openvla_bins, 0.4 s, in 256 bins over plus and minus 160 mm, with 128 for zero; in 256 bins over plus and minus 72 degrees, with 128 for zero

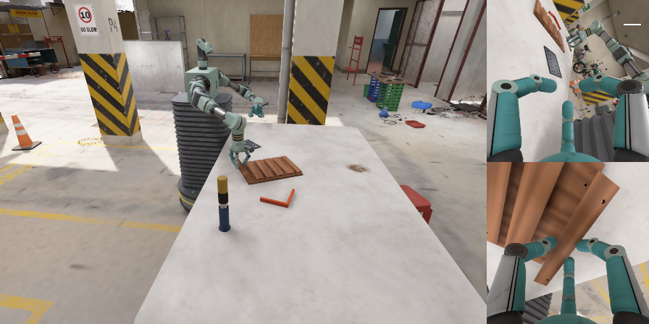R -23 14 1349, 3 87 50, -94 19 -27, 31, tips 0 -27 147, 17 13 145, -18 13 145. L 94 -360 1916, -14 55 -82, -2 -83 -55, 36, tips 0 26 133, 22 -13 133, -22 -13 133. Base. Camera 702, 0 -88 -47

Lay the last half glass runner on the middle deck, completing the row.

127 135 128 128 128 128 31 128 128 128 128 128 128 128 128 128 128 128 128 128 128 128 64 128 128 128 128 128 128 128 128 128 128 128 128
